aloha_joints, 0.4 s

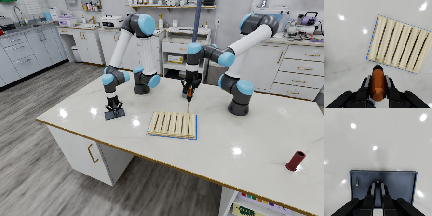R joints -22 4 139 143 90 113, 450 -433 32, 0 0 -100, 71 -71 0, 10. L joints 39 -14 120 107 91 -112, 274 81 227, 2 0 -100, 50 -87 1, 29. Camera 1223 292 805, -73 -32 -60, -39 92 -3
[0.675, -0.240, 2.095, 1.871, 1.585, -1.947, 0.34, -0.385, 0.075, 2.427, 2.500, 1.570, 1.973, 0.12]

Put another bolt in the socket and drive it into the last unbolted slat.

[0.675, -0.238, 2.098, 1.875, 1.585, -1.947, 0.12, -0.386, 0.085, 2.432, 2.516, 1.570, 1.973, 0.12]
